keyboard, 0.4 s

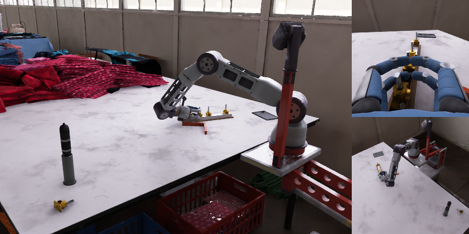R 142 583 1767, 83 21 52, 54 -2 -84, 0, tips 18 -7 130, 18 7 130, -18 9 131, -18 -10 131. Base. Camera 635, 1 33 94, 100 -2 0

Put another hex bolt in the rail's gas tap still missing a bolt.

> z6 thumb 0 -4 0 index 0 5 1 middle 0 6 1 ring 0 -6 1
